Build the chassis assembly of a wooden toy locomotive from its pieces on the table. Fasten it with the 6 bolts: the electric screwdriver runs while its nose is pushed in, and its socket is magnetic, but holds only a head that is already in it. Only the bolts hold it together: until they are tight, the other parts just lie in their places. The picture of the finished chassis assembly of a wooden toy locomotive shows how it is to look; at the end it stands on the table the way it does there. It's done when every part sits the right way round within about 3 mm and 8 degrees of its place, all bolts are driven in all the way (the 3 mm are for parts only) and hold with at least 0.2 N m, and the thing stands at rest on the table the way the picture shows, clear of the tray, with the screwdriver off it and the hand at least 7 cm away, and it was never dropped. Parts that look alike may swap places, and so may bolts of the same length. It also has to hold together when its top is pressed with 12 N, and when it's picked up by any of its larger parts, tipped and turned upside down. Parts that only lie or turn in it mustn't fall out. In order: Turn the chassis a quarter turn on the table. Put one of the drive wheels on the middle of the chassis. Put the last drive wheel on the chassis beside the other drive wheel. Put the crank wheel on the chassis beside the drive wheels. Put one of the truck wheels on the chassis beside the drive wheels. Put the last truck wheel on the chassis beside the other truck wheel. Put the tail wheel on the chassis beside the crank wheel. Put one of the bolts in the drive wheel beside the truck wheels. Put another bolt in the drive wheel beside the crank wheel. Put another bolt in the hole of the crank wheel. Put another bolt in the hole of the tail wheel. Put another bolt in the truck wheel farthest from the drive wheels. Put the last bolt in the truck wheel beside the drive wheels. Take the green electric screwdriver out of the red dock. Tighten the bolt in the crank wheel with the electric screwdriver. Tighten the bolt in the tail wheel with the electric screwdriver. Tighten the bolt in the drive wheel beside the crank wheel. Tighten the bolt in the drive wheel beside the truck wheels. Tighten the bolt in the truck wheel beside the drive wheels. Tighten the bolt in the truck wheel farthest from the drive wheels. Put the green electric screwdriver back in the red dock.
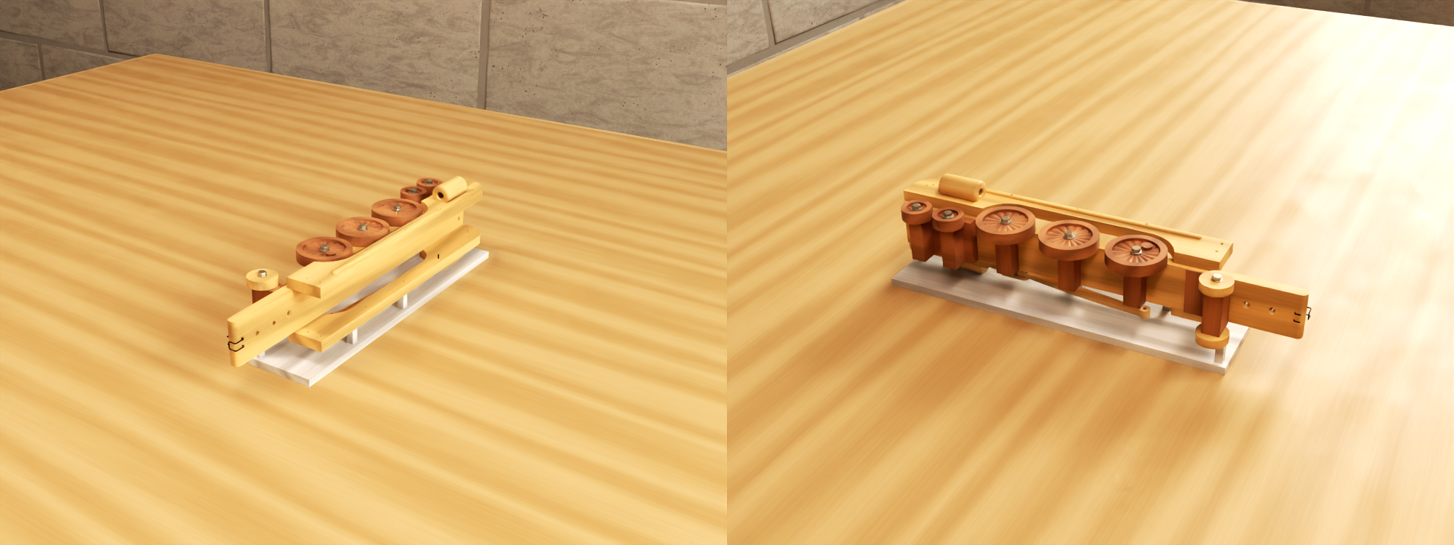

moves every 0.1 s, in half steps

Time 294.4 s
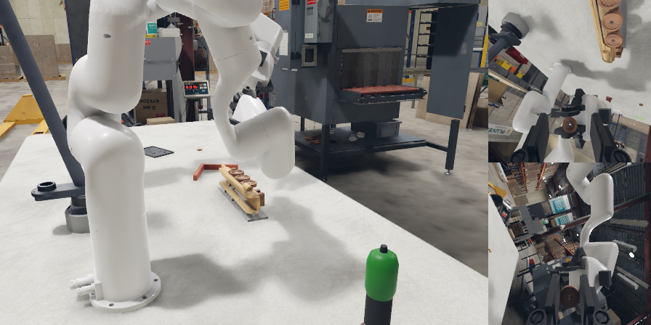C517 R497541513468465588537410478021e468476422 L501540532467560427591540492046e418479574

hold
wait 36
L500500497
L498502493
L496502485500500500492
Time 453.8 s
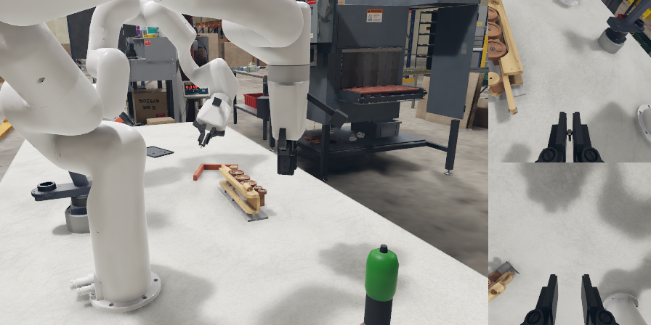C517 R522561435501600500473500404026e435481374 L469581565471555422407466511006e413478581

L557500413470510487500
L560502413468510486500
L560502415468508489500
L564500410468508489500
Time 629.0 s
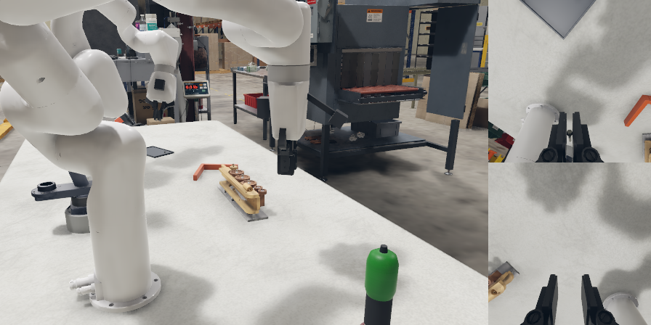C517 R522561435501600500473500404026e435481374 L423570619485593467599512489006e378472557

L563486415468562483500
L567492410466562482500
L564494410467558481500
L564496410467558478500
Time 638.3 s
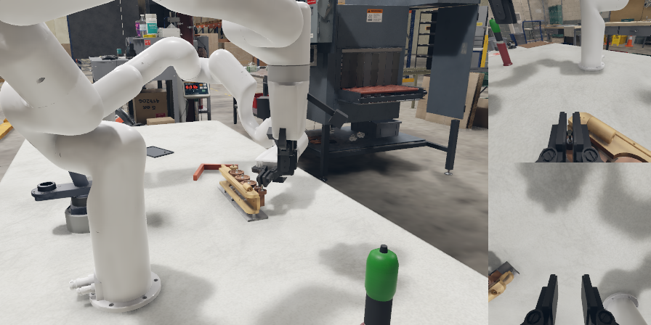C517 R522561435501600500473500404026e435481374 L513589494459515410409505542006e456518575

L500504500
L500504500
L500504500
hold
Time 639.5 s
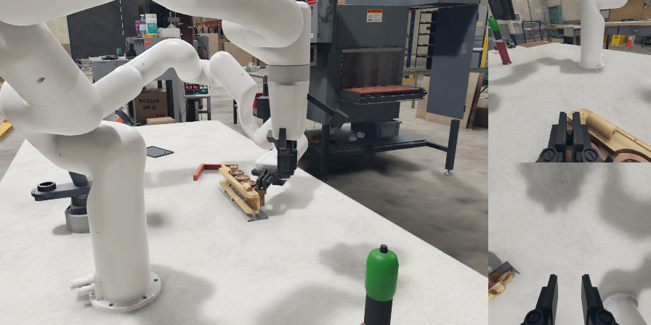C517 R522561435501600500473500404026e435481374 L513591494459515410409505542006e456519575

hold
hold
hold
hold
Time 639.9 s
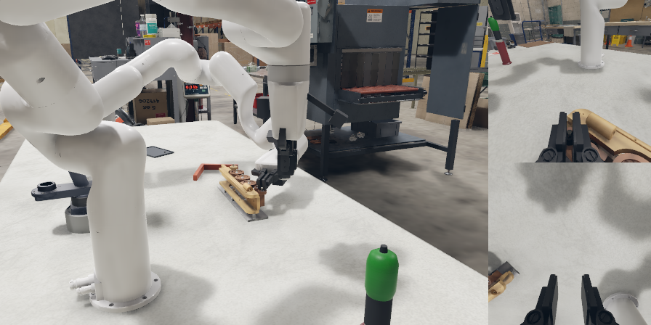C517 R522561435501600500473500404026e435481374 L513591494459514410409505542006e456519575

hold
hold
Le499520542
hold
hold
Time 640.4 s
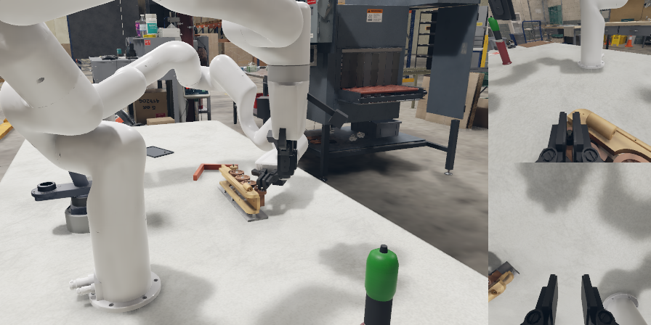C517 R522561435501600500473500404026e435481374 L513591494459515410410505542006e456522580

hold
R500500500 L500504500
hold
hold
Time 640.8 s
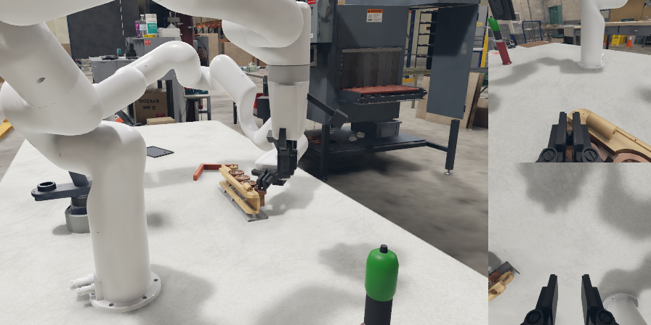C517 R522561435501600500473500404026e435481374 L513591494459515410409505542006e456522580

hold
hold
hold
hold
L500504500500500500505
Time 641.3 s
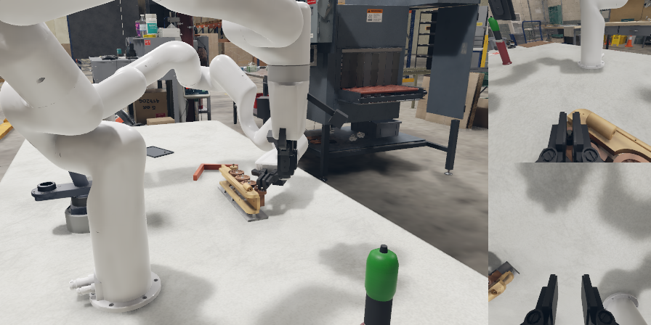C517 R522561435501600500473500404026e435481374 L513591494459514410409505542006e456522580

hold
hold
hold
hold
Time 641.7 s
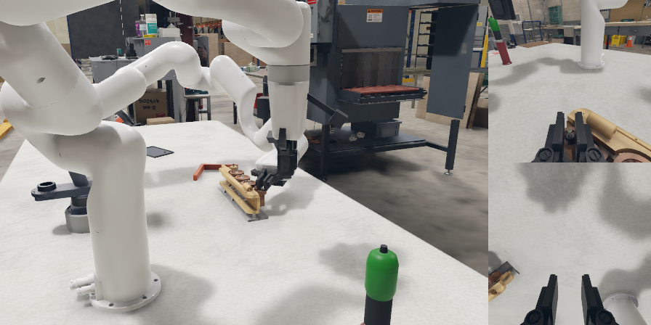C517 R522561435501600500473500404026e435481374 L513591494459514410409505542011e456522580

L500498500
L500494500
L500486500
L500480500
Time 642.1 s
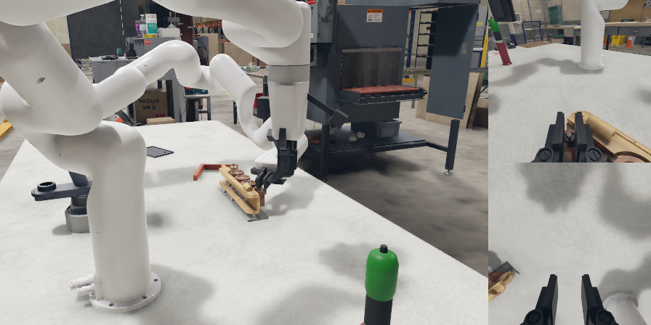C517 R522561435501600500473500404026e435481374 L513590494459514410409505542011e456521580

L502480501
L502484501
hold
L498498499
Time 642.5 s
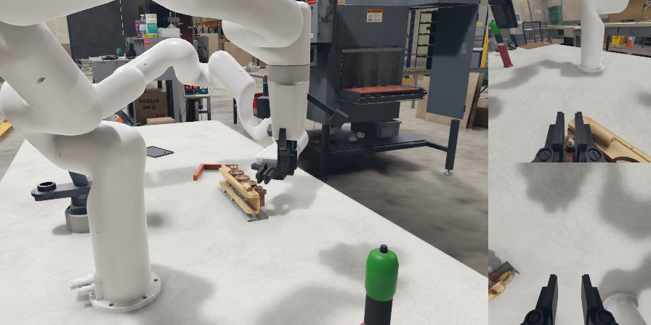C517 R522561435501600500473500404026e435481374 L513587494459515410409505542011e455519581

hold
hold
Le498508519
hold
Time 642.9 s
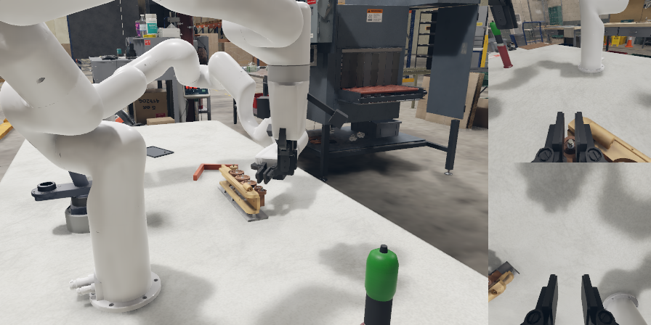C517 R522561435501600500473500404026e435481374 L513587494459514410409505542011e455520582

hold
hold
hold
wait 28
L500496500502500501500
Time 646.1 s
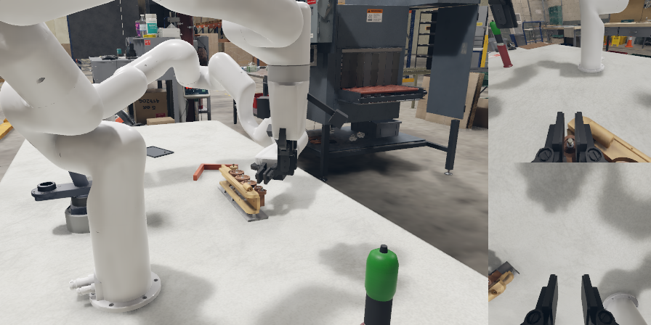C517 R522561435501600500473500404026e435481374 L513587494459515410409505542011e455520583

L500492500
L495480506505498506500
L488470516512496514500
L482460531522494524500
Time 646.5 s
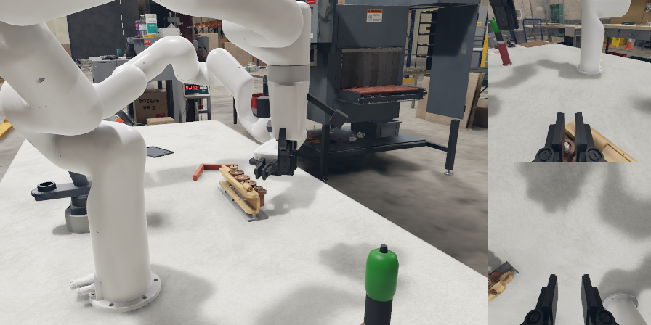C517 R522561435501600500473500404026e435481374 L512584495459516410409500541011e453516583

L471456546531492538500
L464456558538488546500
L461458566541484548500
L458464571543482552500
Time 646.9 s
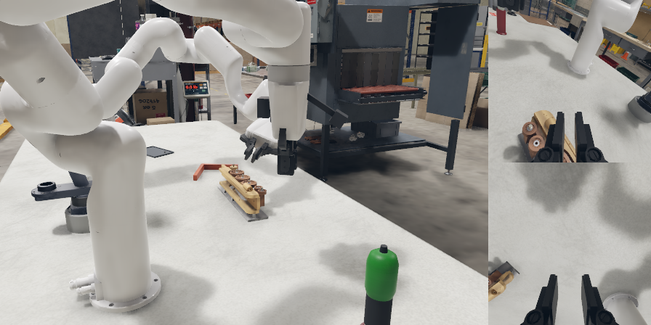C517 R522561435501600500473500404026e435481374 L505574507461528412412462527011e442500584

L455472574543480552500
L451478573542478551500
L451482573543476549504
L450488575543474549500
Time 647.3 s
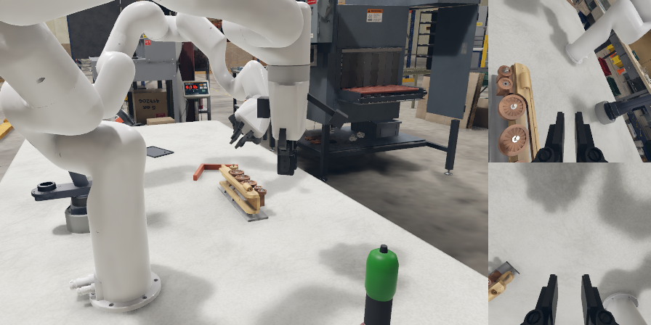C517 R522561435501600500473500404026e435481374 L496570520463538416428431501011e429487581

L452490574541472548500
L451494576541470548500
L452494571541468545500
L454496575542466544500
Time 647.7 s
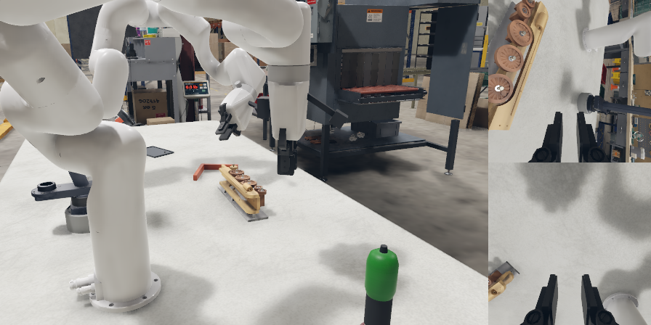C517 R522561435501600500473500404026e435481374 L484568538465553422464416459015e417479576

L456500577539464544500
L454500578539462544500
L457500578539460541500
L457500578539458539500
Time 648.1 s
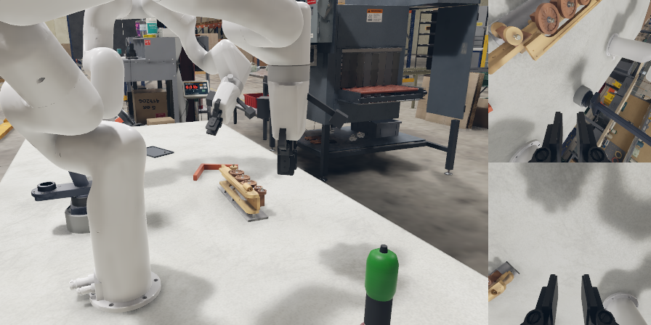C517 R522561435501600500473500404026e435481374 L476568552468562428499424435015e407475572

L454500578539456539500
L455500574537456537500
L454502575537452537505
L454502578537450535500
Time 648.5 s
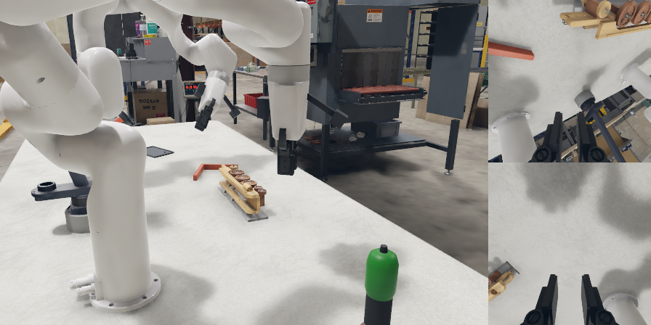C517 R522561435501600500473500404026e435481374 L467568568472572437542450424015e398473568

L451500576536450532500
L451500576535450531500
L451500576533448529500
L451502573533446527500
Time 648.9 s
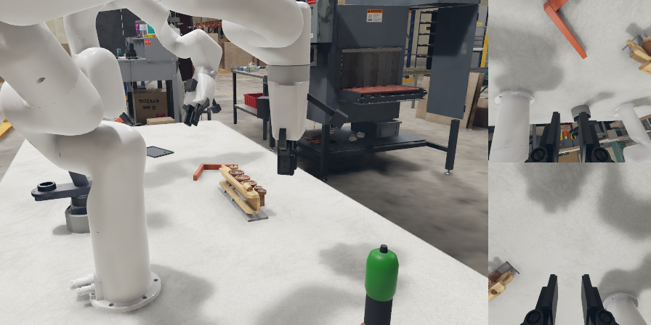C517 R522561435501600500473500404026e435481374 L455568586477582447580485442020e391472564

L451502573534444525500
L451506576532444524500
L456508577531444523500
L453508580530440520500
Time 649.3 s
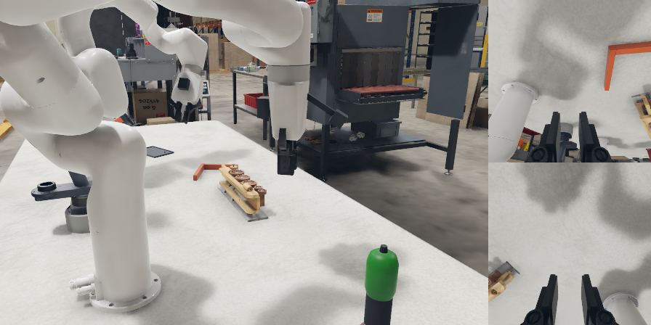C517 R522561435501600500473500404026e435481374 L446569600481588457596508474020e387472560

L454508578528440519507
L453512577528438516500
L455520574528438516500
L458524576528436513500
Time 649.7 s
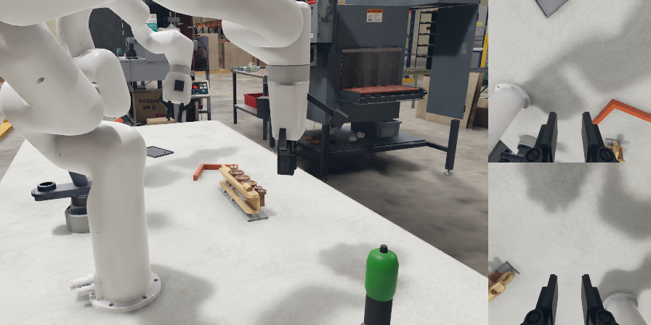C517 R522561435501600500473500404026e435481374 L435572619487594469594522527027e385472558

L459530572526436512500
L458538571526434509500
L462546564525436506500
L462556561525434503500
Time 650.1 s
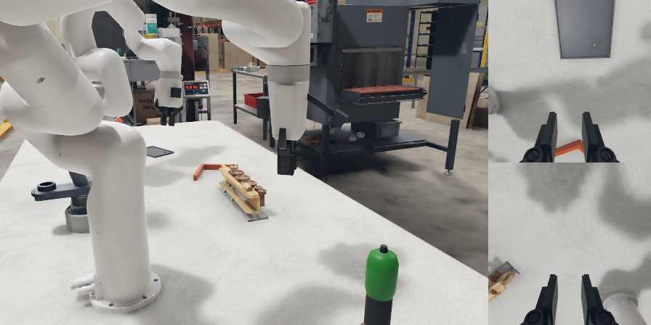C517 R522561435501600500473500404026e435481374 L427579633492598481568519571027e387472560

L467558558523436502500
L468564553521436498500
L471568546520436497500
L475564537517444498500
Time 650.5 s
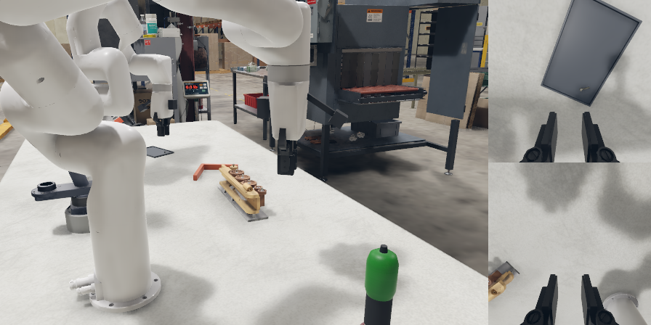C517 R522561435501600500473500404026e435481374 L420592645498600493528507596027e389472567

L484556528514458498500
L492540517510474497500
L497526508507488498500
L500512503
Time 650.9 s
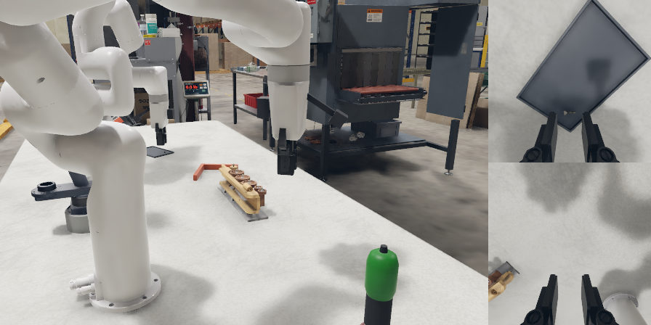C517 R522561435501600500473500404026e435481374 L417600649500600499506501600027e391472574

hold
L502500501500500500500
hold
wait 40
L500502500500500500495
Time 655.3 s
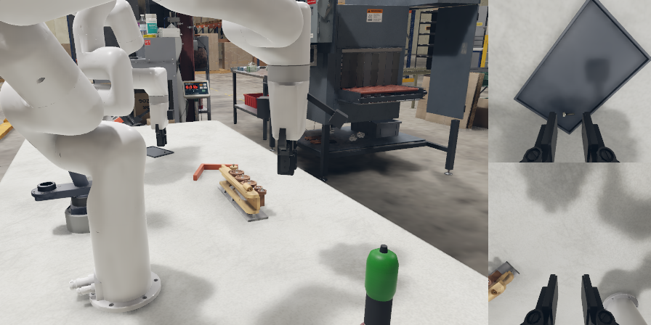C517 R522561435501600500473500404026e435481374 L417601649500600500506500600027e392473574

L500506500500502500500
L500512497500504500500
L500518497500506500500
L500524500500506500500
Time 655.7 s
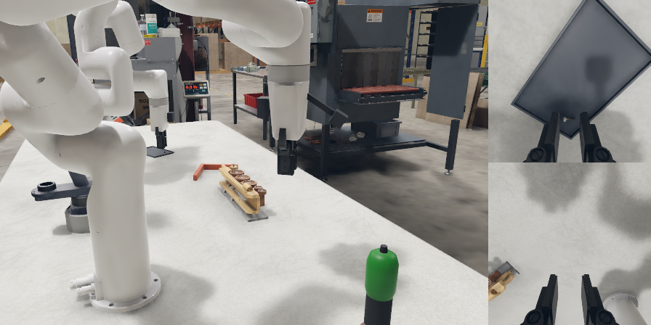C517 R522561435501600500473500404026e435481374 L417604649500600500509500600022e392473576

L500524500500504500500
L500522500500504500500
L500514500
L500510500
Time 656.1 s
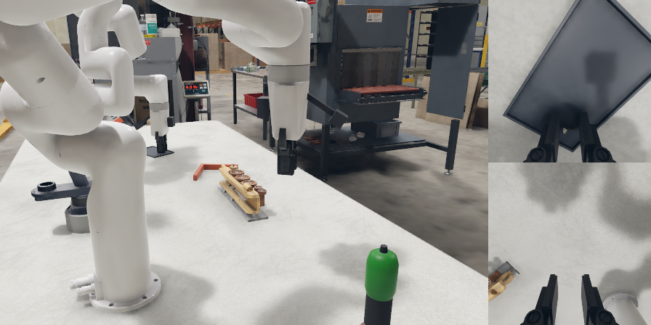C517 R522561435501600500473500404026e435481374 L417608649500600500511500599022e394474580

hold
hold
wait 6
L500502500
L500504500
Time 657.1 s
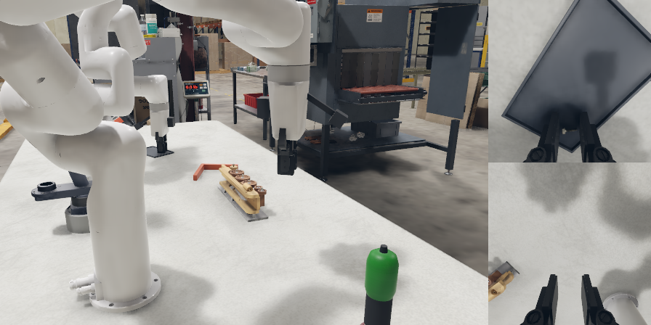C517 R522561435501600500473500404026e435481374 L417609649500600500511500599022e394474581

hold
L500504500
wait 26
L500504500500500500490
L500502500
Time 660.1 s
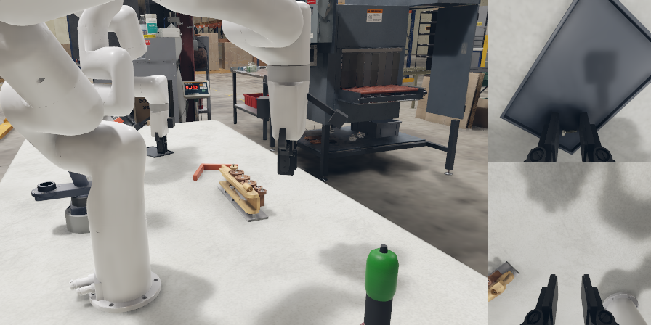C517 R522561435501600500473500404026e435481374 L417609649500600500511500599022e394474581

hold
hold
L500500497
hold
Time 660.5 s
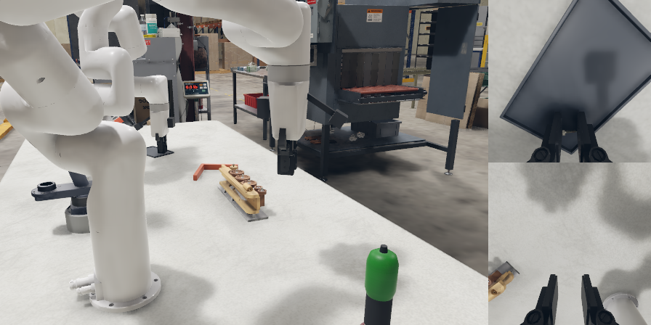C517 R522561435501600500473500404026e435481374 L417609649500600500511500599017e394474581

L500502500
hold
hold
L500500500
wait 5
Le507500498
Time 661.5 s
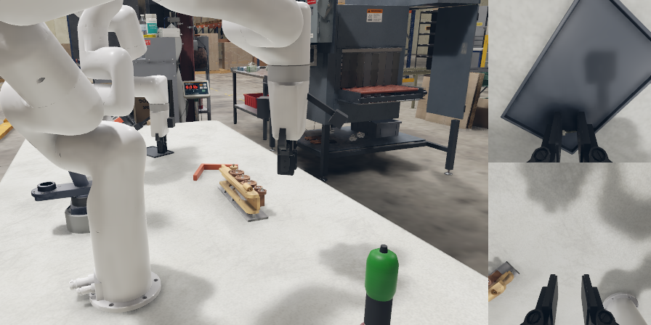C517 R522561435501600500473500404026e435481374 L417609649500600500511500599017e394474581

hold
hold
L499498502
L498496503
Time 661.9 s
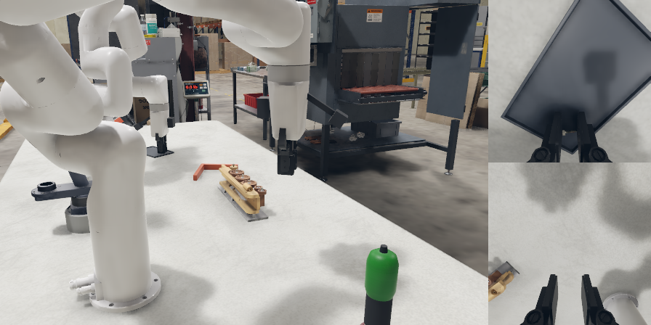C517 R522561435501600500473500404026e435481374 L417609649500600500511500599017e395474581

L494494505
L490496507
L488500509
L490502510
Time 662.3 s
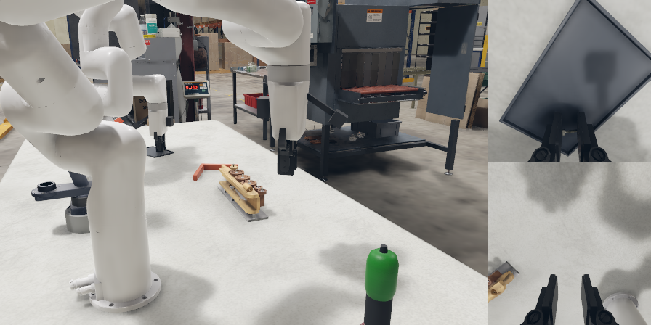C517 R522561435501600500473500404026e435481374 L416608650500600500511500599017e394474581

L494502505
L498502503
hold
hold
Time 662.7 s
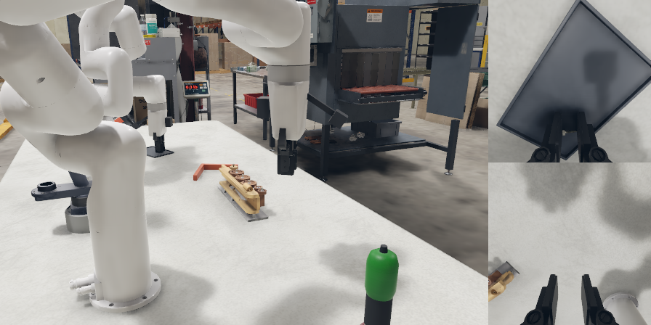C517 R522561435501600500473500404026e435481374 L415609651500600500511500599017e395474582

L500500500
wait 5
L500502500
hold
L500502500500500500515
L500502500500500500505
hold
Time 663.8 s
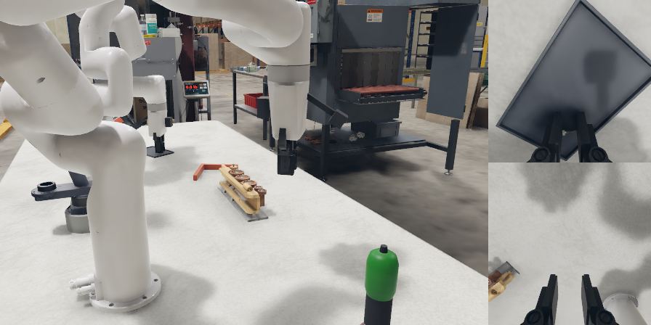C517 R522561435501600500473500404026e435481374 L415609651500600500511500599017e395474582

hold
hold
hold
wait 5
Le508500499
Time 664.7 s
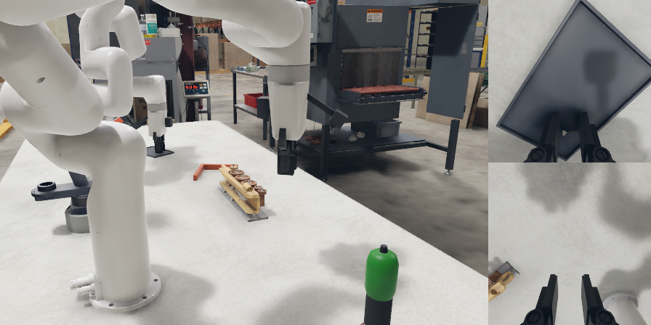C517 R522561435501600500473500404026e435481374 L415609651500600500511500599022e395474582

hold
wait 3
L500500500
L500498500
L500494500500502500500
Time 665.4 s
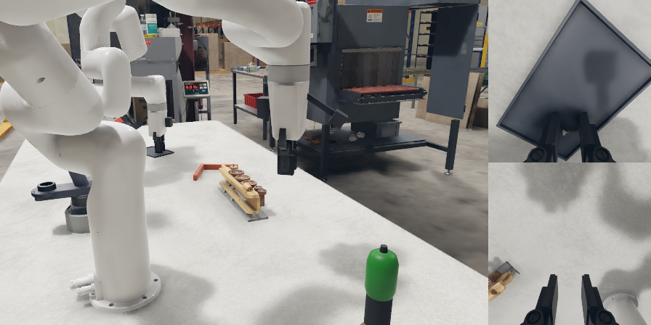C517 R522561435501600500473500404026e435481374 L415609651500600500511500599022e396474581

L500488500500506500500
L501484498500514500500
L501486498500530500500
L503488500500546500500
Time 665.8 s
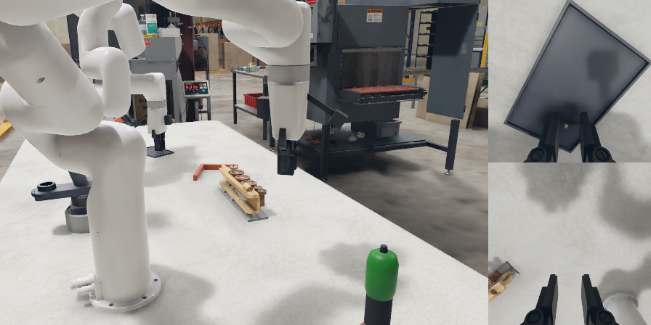C517 R522561435501600500473500404026e435481374 L415606651500600500523500597022e394474579

L501492498500558500500
L501496498500566500500
L500498497500570500500
L502498497500572500500
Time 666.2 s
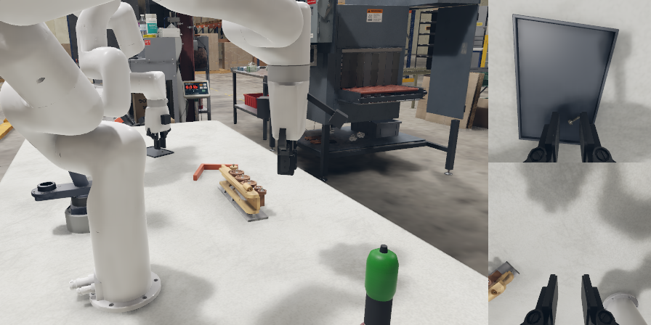C517 R522561435501600500473500404026e435481374 L415605650500600500564500577022e393473578

L501498498500572500500
L501498498500572500495
L501498498500572500500
L501498498500572500500
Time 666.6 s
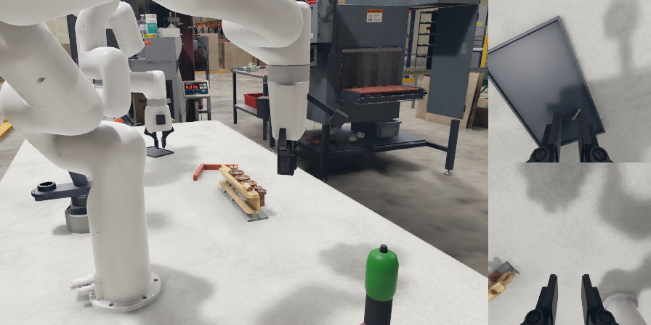C517 R522561435501600500473500404026e435481374 L415605650500600500591500541018e393473577

L500498497500572500500
L500496497500572500500
L502498497500572500500
L501500498500572500500
